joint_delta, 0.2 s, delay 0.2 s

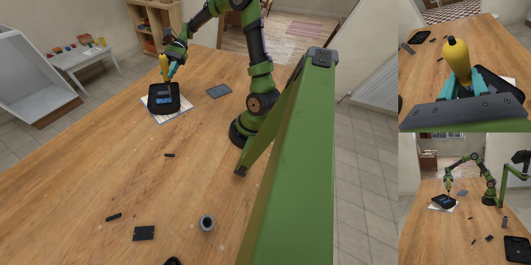R joints 31 32 12 92 16 101 22, 428 9 202, 2 85 -53, 100 -3 0, 33. Camera 16 436 537, 29 -51 -81, -87 -49 0

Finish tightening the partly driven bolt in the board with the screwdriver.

R500505499503501494497490
